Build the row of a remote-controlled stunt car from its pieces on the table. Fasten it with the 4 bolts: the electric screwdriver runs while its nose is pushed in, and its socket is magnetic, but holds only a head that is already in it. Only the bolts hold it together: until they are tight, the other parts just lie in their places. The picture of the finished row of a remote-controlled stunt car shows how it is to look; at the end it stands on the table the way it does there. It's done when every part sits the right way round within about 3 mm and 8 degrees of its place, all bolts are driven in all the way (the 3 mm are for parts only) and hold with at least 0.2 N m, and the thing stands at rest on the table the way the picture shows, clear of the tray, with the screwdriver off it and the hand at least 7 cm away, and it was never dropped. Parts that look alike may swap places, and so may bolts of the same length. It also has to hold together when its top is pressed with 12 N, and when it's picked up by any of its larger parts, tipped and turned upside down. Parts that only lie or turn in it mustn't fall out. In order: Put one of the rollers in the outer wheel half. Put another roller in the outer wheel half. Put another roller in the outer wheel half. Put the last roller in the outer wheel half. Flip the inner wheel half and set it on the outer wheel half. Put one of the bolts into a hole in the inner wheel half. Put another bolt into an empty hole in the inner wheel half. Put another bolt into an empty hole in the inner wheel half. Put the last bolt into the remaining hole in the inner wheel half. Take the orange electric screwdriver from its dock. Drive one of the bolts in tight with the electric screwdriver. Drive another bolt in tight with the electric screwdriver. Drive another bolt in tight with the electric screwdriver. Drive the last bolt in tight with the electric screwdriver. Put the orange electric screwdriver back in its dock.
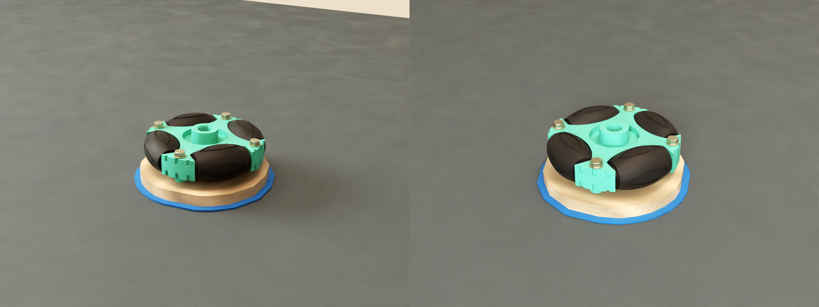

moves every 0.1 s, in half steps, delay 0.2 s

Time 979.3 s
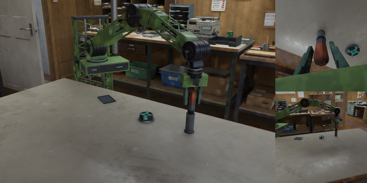C521 R560619518500600500401500483044e502527612

R500500500500500500468
hold
hold
hold
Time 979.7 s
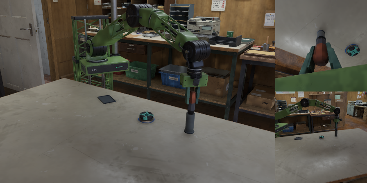C521 R560619518500600500401500483031e502527612

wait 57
R500498500
R500490500
R500480500
R500466500
R502456499
R501440502
R499422503
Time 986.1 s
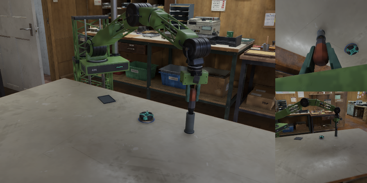C521 R560614518500600500401500483031e501525613

R501406502
R495408503500496500500
R467440523500488500500
R439474542500482500500
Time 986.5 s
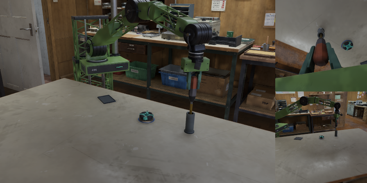C521 R560597518500600500402500482031e500519615

R422498553500480500500
R416516554500478500500
R414520558502476499500
R416518559503476501500
